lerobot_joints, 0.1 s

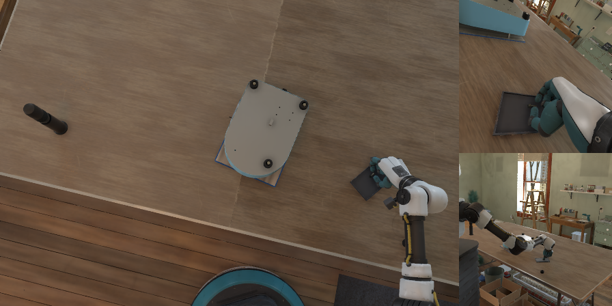R joints 21 46 64 67 -55 -23, 503 -542 5, 5 18 -98, 100 1 5, 4, tips 18 33 106, 18 61 108, 7 43 75, -10 40 66, -21 39 59. Torso joints 319. Base. Camera 463 -45 1259, 18 -5 -98, -28 -96 0
{"j1.pos": 21.4, "j2.pos": 46.2, "j3.pos": 64.3, "j4.pos": 67.1, "j5.pos": -55.3, "j6.pos": -23.1, "grip.pos": 4, "thumb_x.pos": 17.5, "thumb_y.pos": 33.4, "thumb_z.pos": 106.0, "index_x.pos": 18.0, "index_y.pos": 60.7, "index_z.pos": 107.6, "middle_x.pos": 6.5, "middle_y.pos": 43.4, "middle_z.pos": 74.5, "ring_x.pos": -9.9, "ring_y.pos": 40.0, "ring_z.pos": 66.2, "little_x.pos": -21.2, "little_y.pos": 39.2, "little_z.pos": 59.4, "t1.pos": 319.3, "forward.pos": 0.0, "left.pos": 0.0, "turn_left.pos": 0.0}

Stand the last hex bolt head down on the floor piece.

{"j1.pos": 21.8, "j2.pos": 45.7, "j3.pos": 63.3, "j4.pos": 66.9, "j5.pos": -55.1, "j6.pos": -24.0, "grip.pos": 4, "thumb_x.pos": 17.6, "thumb_y.pos": 33.2, "thumb_z.pos": 106.1, "index_x.pos": 18.1, "index_y.pos": 60.8, "index_z.pos": 107.8, "middle_x.pos": 6.5, "middle_y.pos": 43.4, "middle_z.pos": 74.7, "ring_x.pos": -9.9, "ring_y.pos": 40.0, "ring_z.pos": 66.5, "little_x.pos": -21.2, "little_y.pos": 39.2, "little_z.pos": 59.0, "t1.pos": 319.3, "forward.pos": 0.0, "left.pos": 0.0, "turn_left.pos": 0.0}
